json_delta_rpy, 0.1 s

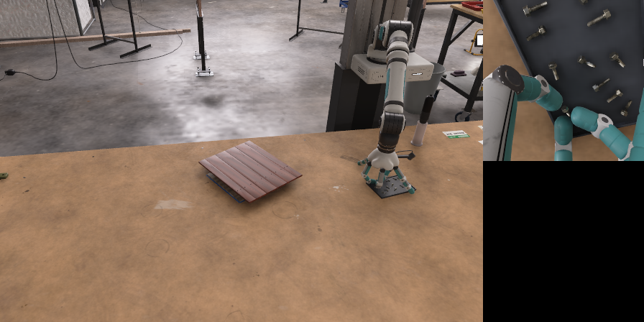R 701 -277 2, 1 1 -100, 48 -88 0, 15, tips 0 -16 132, 113 -37 129, 9 13 132, -9 13 132, -113 -37 129. Base. Camera 1735 -949 864, -82 13 -56, 15 99 0

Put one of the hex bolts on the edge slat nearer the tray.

{"arm": {"grip": 0.06, "thumb": {"thumb_x": 0.0, "thumb_y": 2.0, "thumb_z": -1.0}, "index": {"index_x": -3.0, "index_y": 1.0, "index_z": 2.0}, "middle": {"middle_x": -1.0, "middle_y": -2.0, "middle_z": -1.0}, "ring": {"ring_x": 1.1, "ring_y": -2.1, "ring_z": -1.0}, "little": {"little_x": 3.0, "little_y": 1.0, "little_z": 2.0}}}
